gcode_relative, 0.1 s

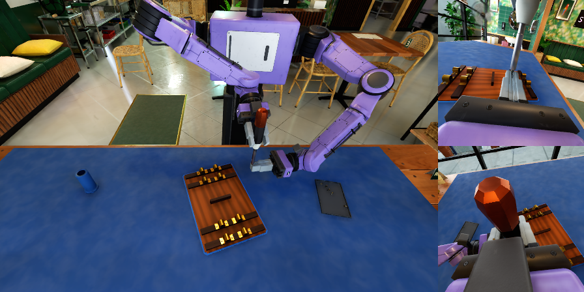R 514 31 229, 83 22 -51, 26 -97 0, 35. L 499 36 98, 26 -97 0, -97 -26 0, 2. Base. Camera 989 -58 634, -74 -5 -68, -9 100 2

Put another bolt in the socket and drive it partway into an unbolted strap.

T1 G91 G1 X0.0 Y0.0 Z0.0 A0.0 B0.0 C0.0 S26.1
T2 G91 G1 X0.3 Y0.0 Z0.9 A0.0 B0.0 C0.0 S0.0
